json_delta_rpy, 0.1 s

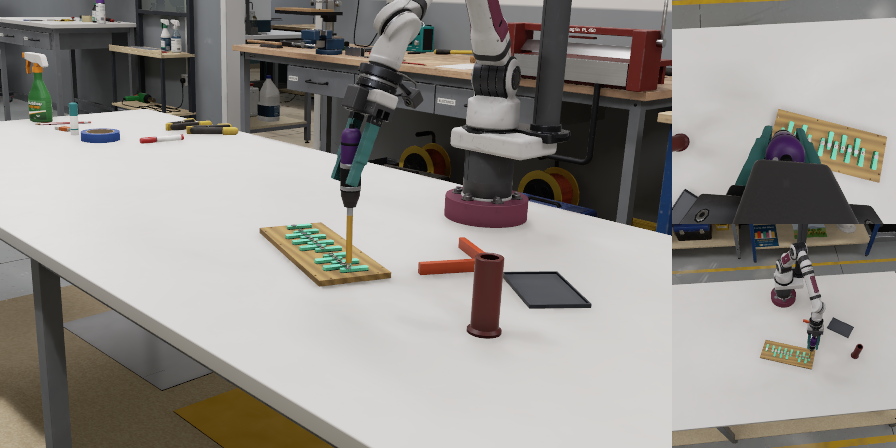R 493 104 932, 35 -6 -93, -17 -99 0, 32. Camera 1346 1030 1213, -64 -71 -27, -75 66 2

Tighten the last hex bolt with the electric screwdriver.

{"arm": {"grip": 0.33}}
